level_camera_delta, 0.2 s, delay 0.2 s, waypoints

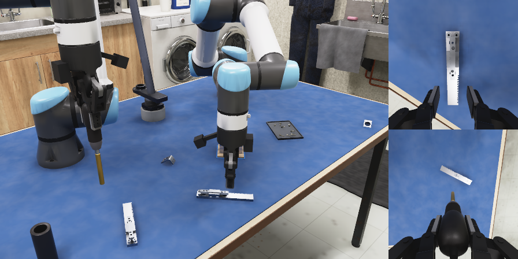R -217 286 663, 1 100 -1, 65 -1 -76, 35. L 90 520 789, 0 100 0, 12 0 99, 42. Camera 592, -1 44 90, 100 1 0

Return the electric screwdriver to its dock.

R439495429499517501490 L500501500500500501500
